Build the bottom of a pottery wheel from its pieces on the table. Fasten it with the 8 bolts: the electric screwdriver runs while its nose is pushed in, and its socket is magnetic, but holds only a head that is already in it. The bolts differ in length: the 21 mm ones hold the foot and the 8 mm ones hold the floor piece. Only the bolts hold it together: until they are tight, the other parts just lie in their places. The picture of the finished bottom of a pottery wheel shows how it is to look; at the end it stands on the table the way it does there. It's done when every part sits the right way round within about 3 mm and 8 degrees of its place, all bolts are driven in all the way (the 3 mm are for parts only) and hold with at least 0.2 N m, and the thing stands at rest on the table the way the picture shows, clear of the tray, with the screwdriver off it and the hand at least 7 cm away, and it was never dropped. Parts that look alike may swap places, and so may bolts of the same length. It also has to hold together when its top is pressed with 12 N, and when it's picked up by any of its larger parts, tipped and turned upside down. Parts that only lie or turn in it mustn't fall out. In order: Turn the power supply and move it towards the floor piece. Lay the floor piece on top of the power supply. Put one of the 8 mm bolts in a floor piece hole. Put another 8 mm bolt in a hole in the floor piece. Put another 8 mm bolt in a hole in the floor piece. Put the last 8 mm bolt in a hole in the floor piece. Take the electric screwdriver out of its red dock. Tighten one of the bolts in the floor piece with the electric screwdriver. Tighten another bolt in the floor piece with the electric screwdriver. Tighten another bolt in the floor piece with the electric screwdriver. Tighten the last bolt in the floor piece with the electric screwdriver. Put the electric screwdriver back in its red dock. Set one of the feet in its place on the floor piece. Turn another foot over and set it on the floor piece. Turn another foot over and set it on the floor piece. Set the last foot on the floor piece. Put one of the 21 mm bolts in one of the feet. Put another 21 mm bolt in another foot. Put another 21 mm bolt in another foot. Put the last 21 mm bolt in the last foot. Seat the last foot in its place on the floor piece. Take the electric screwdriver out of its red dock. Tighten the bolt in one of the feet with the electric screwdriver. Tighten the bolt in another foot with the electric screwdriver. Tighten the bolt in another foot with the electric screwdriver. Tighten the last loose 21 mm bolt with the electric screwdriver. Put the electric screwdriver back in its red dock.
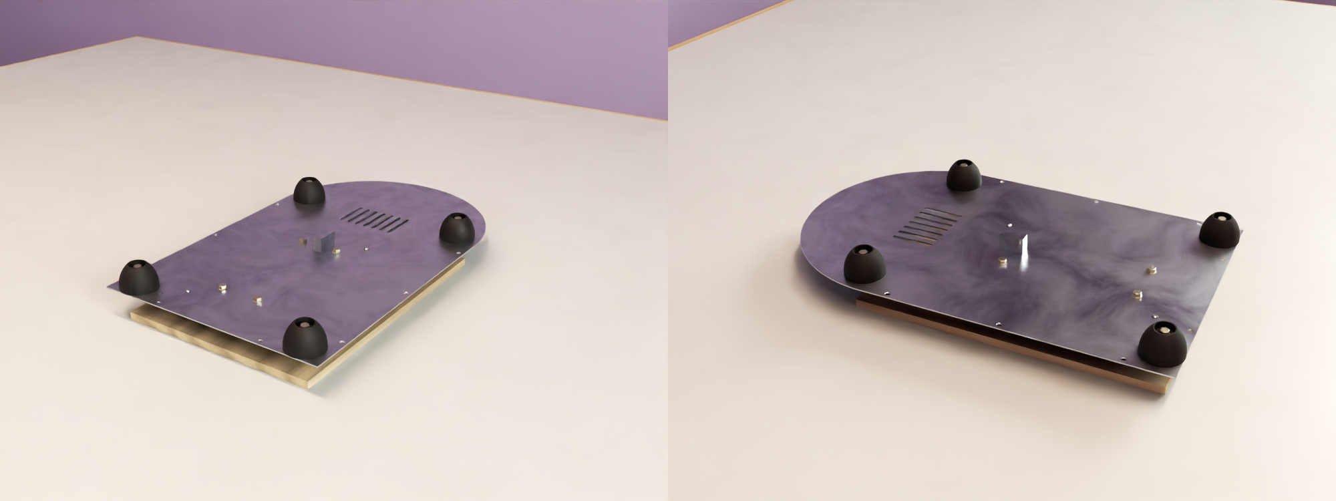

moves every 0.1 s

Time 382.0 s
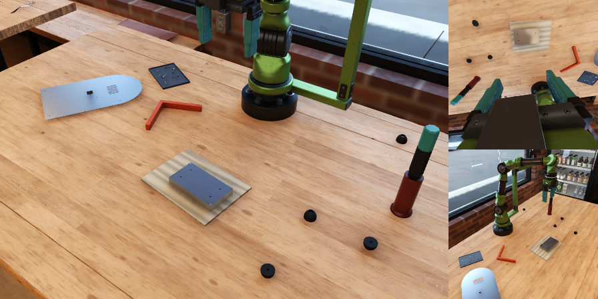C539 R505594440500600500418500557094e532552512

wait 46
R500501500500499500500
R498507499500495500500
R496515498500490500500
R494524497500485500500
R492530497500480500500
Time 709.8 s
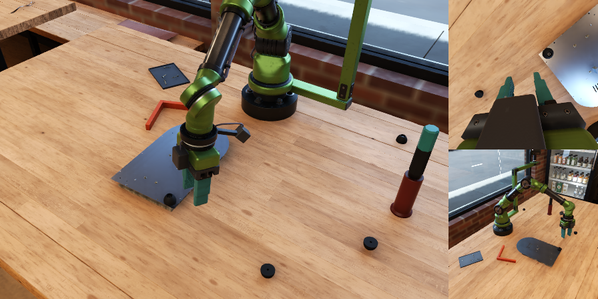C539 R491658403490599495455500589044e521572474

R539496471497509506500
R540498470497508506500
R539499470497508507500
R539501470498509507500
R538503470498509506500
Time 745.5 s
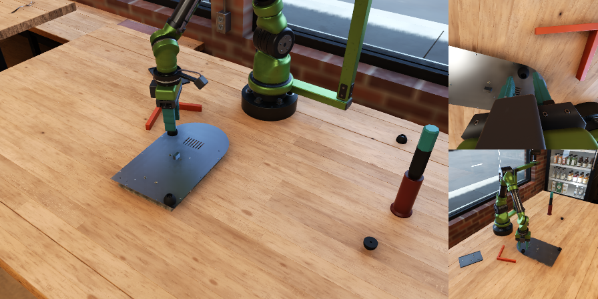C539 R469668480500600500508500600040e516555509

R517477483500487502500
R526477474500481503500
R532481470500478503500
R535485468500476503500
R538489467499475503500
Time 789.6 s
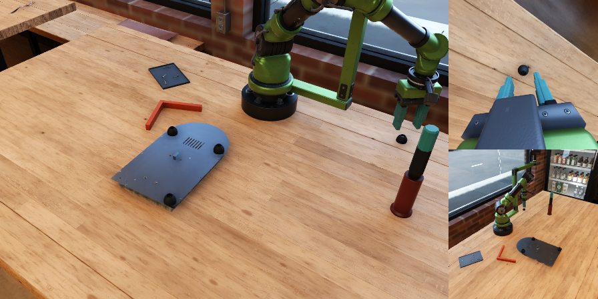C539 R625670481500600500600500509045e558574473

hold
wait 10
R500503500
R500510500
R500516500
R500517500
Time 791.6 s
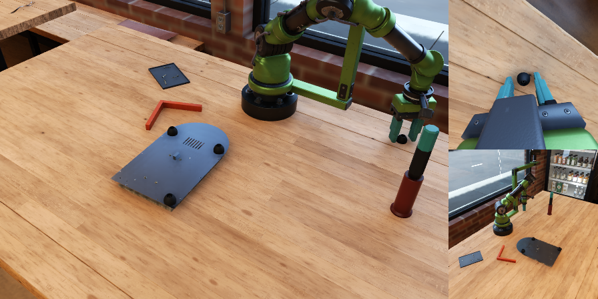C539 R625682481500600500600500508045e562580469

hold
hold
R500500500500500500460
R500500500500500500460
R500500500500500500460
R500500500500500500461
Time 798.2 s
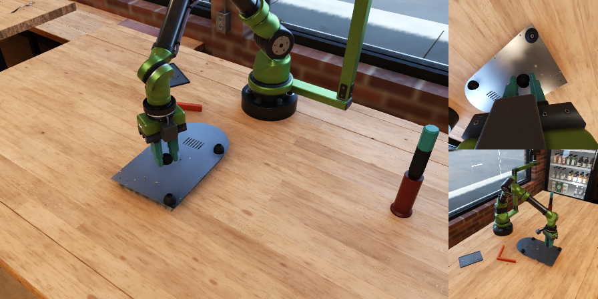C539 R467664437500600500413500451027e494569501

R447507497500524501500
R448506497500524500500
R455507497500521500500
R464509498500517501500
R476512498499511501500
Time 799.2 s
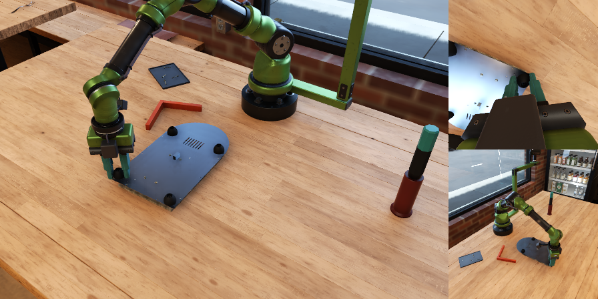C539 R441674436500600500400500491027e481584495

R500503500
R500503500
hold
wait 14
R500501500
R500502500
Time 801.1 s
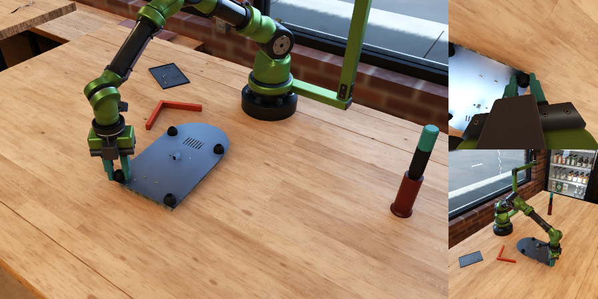C539 R441675436500600500400500491027e481584494

R500502500
R500502500
R500502500
hold
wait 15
R500501501500500500515
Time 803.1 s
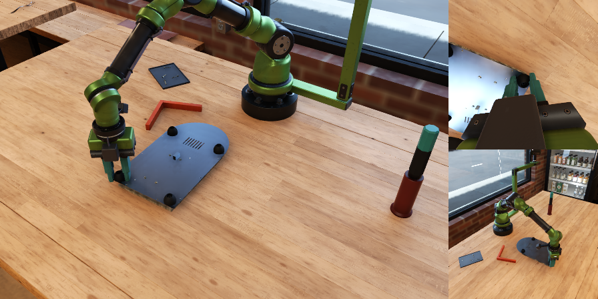C539 R441676436500600500400500491027e481585494

R500501501500500500513
hold
R500500500
hold
R500496500
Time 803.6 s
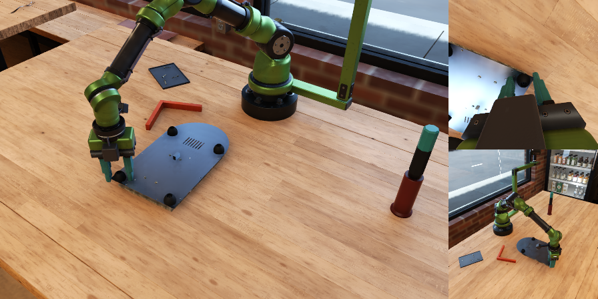C539 R441676436500600500400500491040e481585494

R500489500
R499485500
R499485499
R500489500
hold
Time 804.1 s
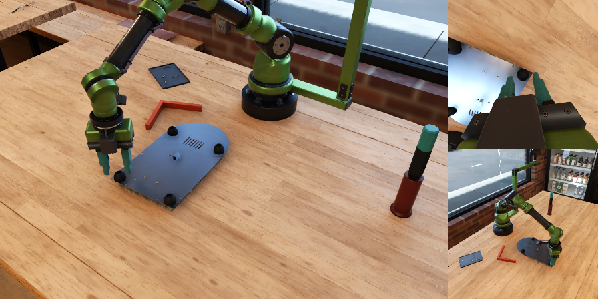C539 R441670436499600500400499491040e482582495

hold
hold
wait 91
R500496501500501500500
R501487505500504500500
R501481513499510500471
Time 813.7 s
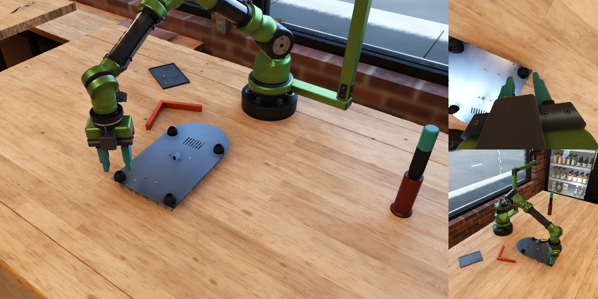C539 R441667437500600500400500494040e483581496

R502482523499517500500
R502486529499522500500
R503489532498525500500
R503491532498525500500
R503493532498525500500
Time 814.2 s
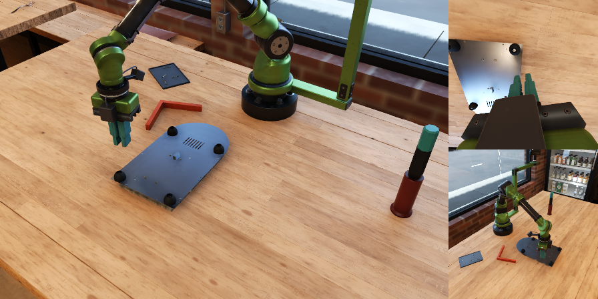C539 R442660452498600497405500533011e490569506

R503494532499525500500e514485519
R503494533499525501500
R503495533499525501500
R503496533499525501500
R502497532499525501500
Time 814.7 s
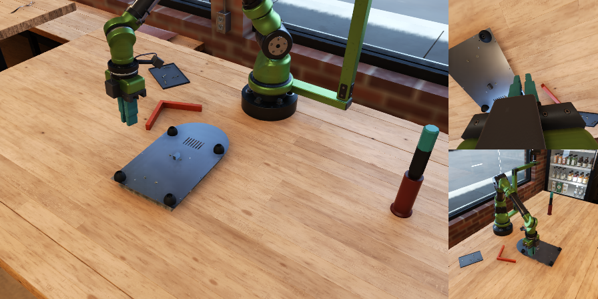C539 R444657469495600496430500572011e499561515

R503498532499525501500
R503499533499525501500
R502499533499525501500
R502499532500525502500
R503499532500525502500
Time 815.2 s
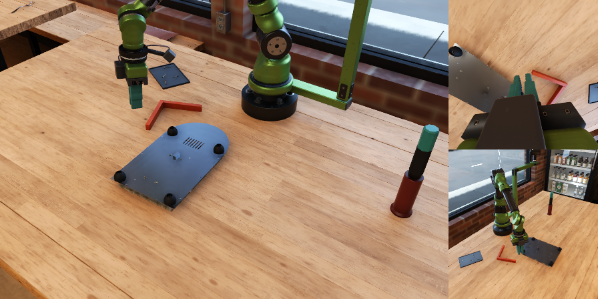C539 R445656486491600497470500595011e508557519

R502500533500525502500
R502500533500525502500
R503500532500525502500
R503500533500525502500
R503501533500525501500
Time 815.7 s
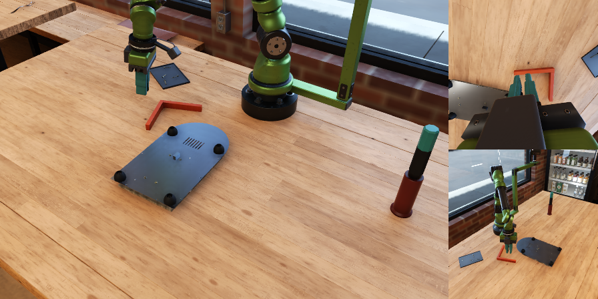C539 R447656504487599502516500599011e515554521

R503501533501525501500
R502501532501525502500
R502502532501525502500
R502502533501525501500
R503503533502525501500
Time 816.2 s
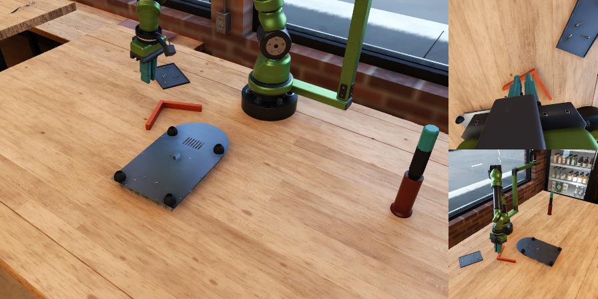C539 R448657521487599509559500581011e517553523

R504503533502525501500
R503504532502525501500
R502504532502525501500
R502505532502525501500
R502505532502525501500
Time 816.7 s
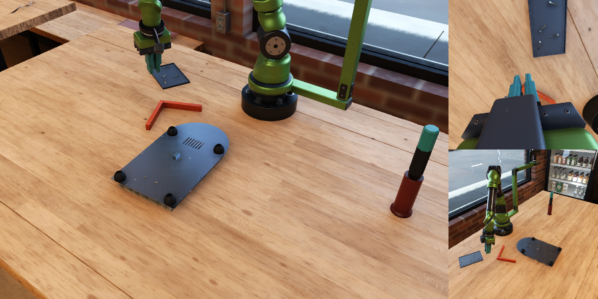C539 R450659538491598518589500546011e515554524

R502505532502525501500
R502506532502525501500
R502507531502525501500
R503509531502525500500e483507499
R503509532502525500500
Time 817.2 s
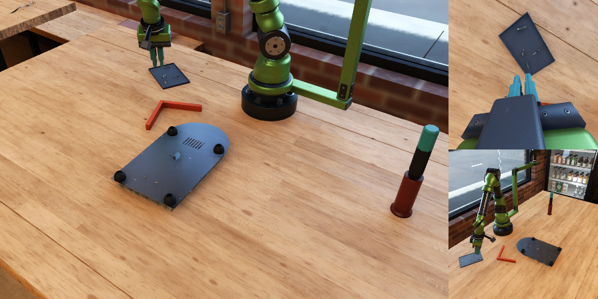C539 R451662554499597523600500506011e508557525

R502510531502524500500
R502512529502523500500
R502515524501519500500e477512499
R502518516501512500500
R500515507501505500500
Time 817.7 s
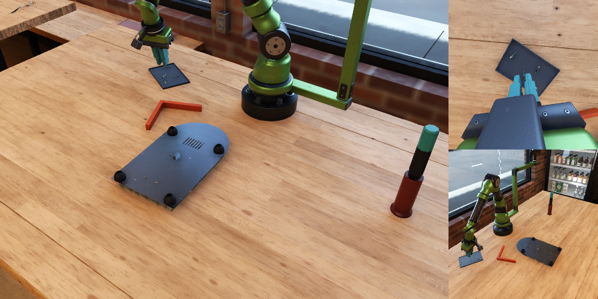C539 R452669568509597524594500466011e497562526

R500508502
hold
R500500500500500500500
R500500500
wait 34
R500500500502500499500
R500501499506500498500
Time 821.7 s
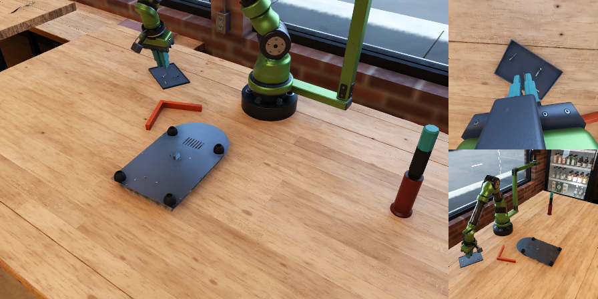C539 R452672569510597524593500464011e495563526

R500503499512500496500
R500505498518500493500
R500506498521500491500
R499505498522501491500
R499504499520500493500
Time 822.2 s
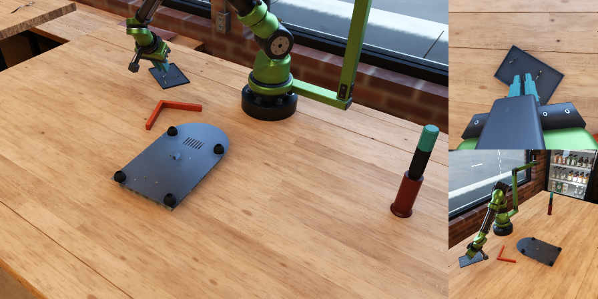C539 R452675568522582553593499463011e486572510

R499504499515500495500
R499505500510500496500
R500507500
R501507500502500499500
R500506499
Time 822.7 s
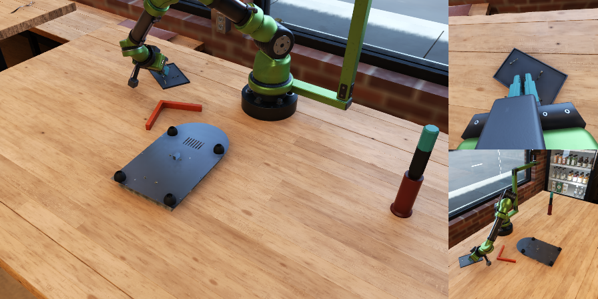C539 R452677568526571566593500463011e481580501

R499505499
R499504500
R500503500
hold
R500501500500500500489
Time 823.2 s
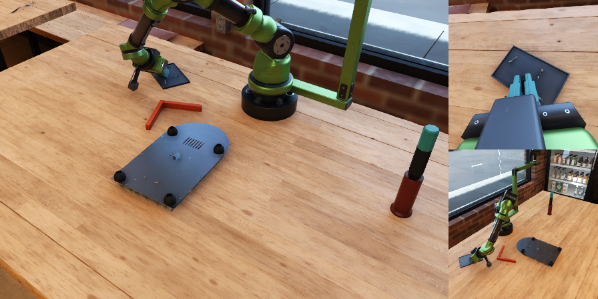C539 R452679568526570566593500463011e480582500

hold
hold
hold
hold
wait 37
R500496499499499500500
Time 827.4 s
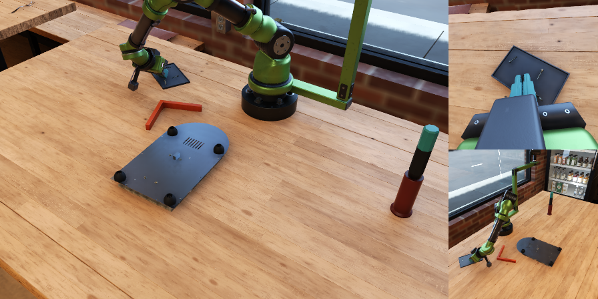C539 R452679568526571566593500463006e480582500

R501486497498499501500
R502475489495497502500
R505470476489493504500
R507470466483490505500
R508474461480488505500
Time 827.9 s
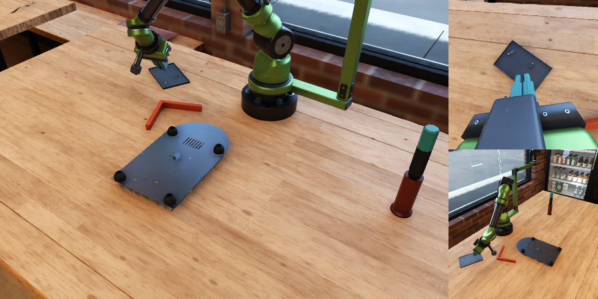C539 R454666557514583553597500475006e495566505

R509479459479487504500
R508483458479487503500
R507487456478487502500
R506491455478487501500
R505494455478487500500
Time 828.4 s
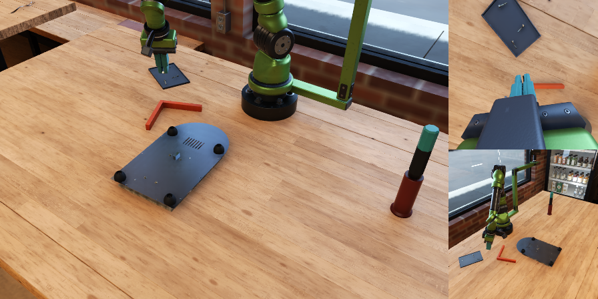C539 R457659536501597523600500497006e517554517

R505496455478487499500
R505498454477487498500
R504499454477487497500
R505500455478487496500
R505501455479487495500
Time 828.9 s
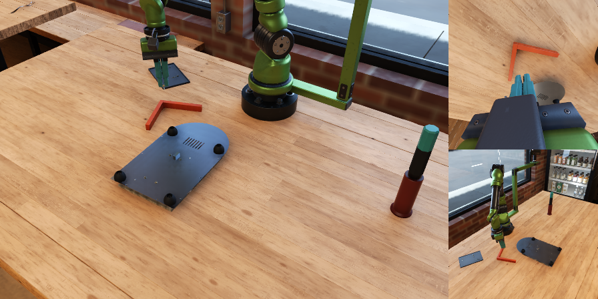C539 R460657510505598480597500523006e519553520

R507503455479487495500
R509505455478487494500
R511506456479488493500
R511507460482489492500
R510509468485490493500
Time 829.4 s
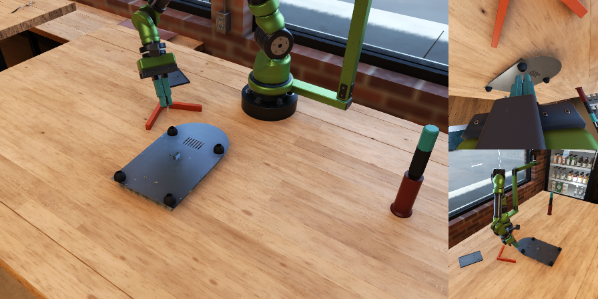C539 R465660488524584451590500544006e508557517

R507512477489493495500
R505513486493496497500
R502512493497498498500
R501510498
R500507500
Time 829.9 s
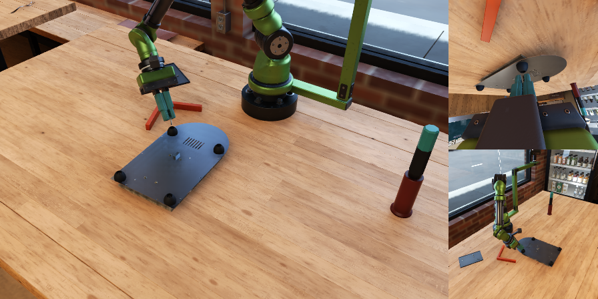C539 R467666482531578445587500549006e499562515

R500504500
R500504500
R500503500
hold
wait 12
R500501500
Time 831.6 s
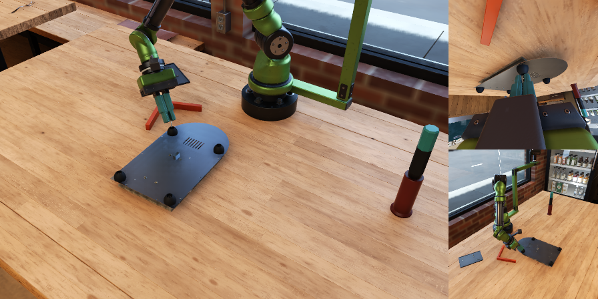C539 R467668482531578445587500549006e498562514

R500502500
R500503500
R500503500
R500503500
R500503500
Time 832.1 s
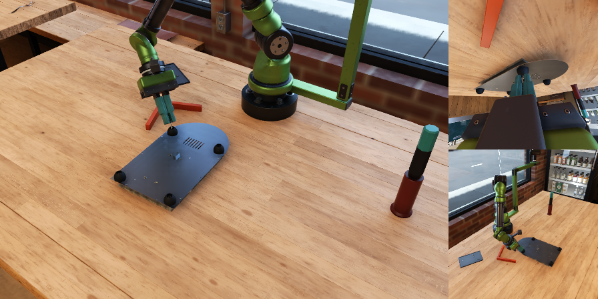C539 R467669482531578445587500549006e497563514

R500503500
R500503500
R500503500
R500503500
hold
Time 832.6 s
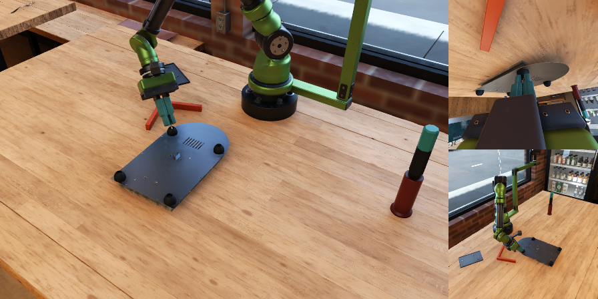C539 R467670482531578445587500549006e496564514

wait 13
R501501500
hold
R500501500
hold
R500501500500500500514
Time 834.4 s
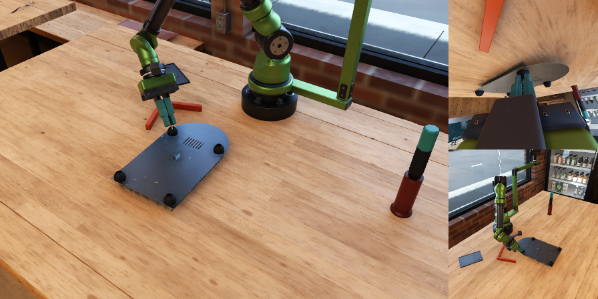C539 R467671482531578445587500549006e496564514

R500500500500500500504
hold
R500496500
R500493500500500500508
R500491500
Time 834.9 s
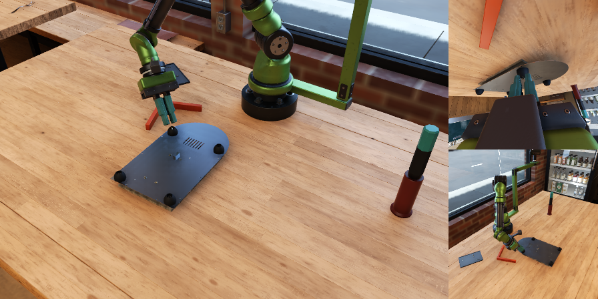C539 R467669482531578445587500549010e497563514

R500491500
R500494500
hold
hold
hold
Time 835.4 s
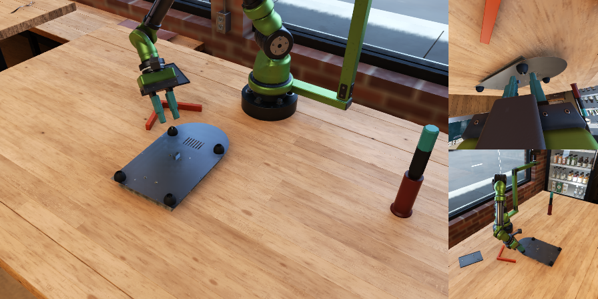C539 R467667482531578445587500549028e499562514

hold
hold
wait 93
R500499501
R499492503500497500500
R498484505501494501483
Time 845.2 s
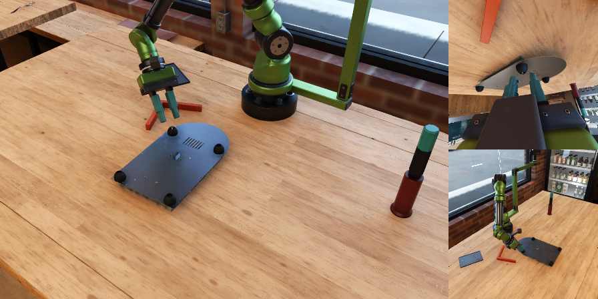C539 R467666483532578446587500550028e499562515

R496483510503487502500
R495486515504481503500
R494491519504477503500
R493495520504476503500
R493497520504476504500
